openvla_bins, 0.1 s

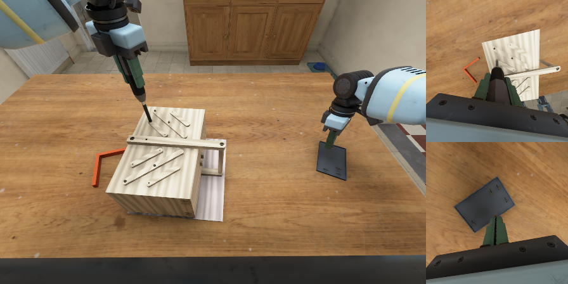R 403 8 618, 6 81 59, -71 45 -54, 2. L -196 -155 442, 0 63 78, 87 39 -31, 29. Base. Camera 563, 0 -62 -78

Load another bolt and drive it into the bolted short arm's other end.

119 129 123 120 138 135 1 130 124 121 128 129 128 0 128 128 128
